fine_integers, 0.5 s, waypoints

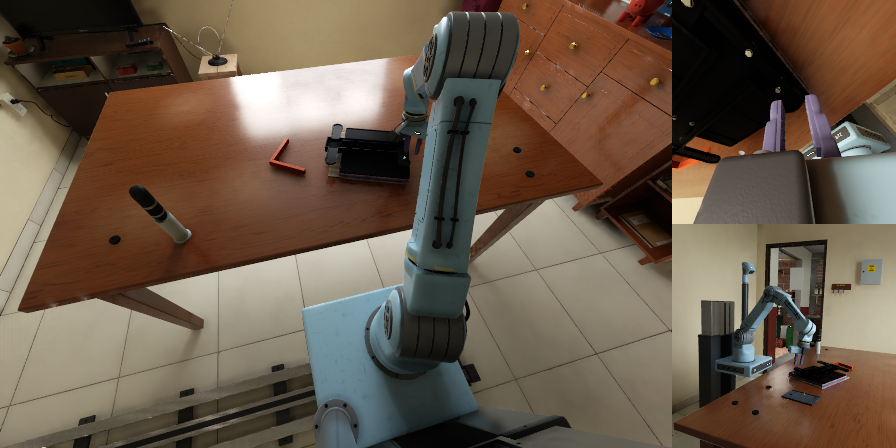R 559 -203 95, -12 -3 -99, -72 -68 11, 22. Base. Camera 7 168 630, 52 -13 -84, -24 -97 0
55930,-20305,9486,28057,-12196,-1448,2201,0,0,0

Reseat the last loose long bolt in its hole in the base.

56358,-19512,7948,30917,-6073,-949,2200,0,2,0
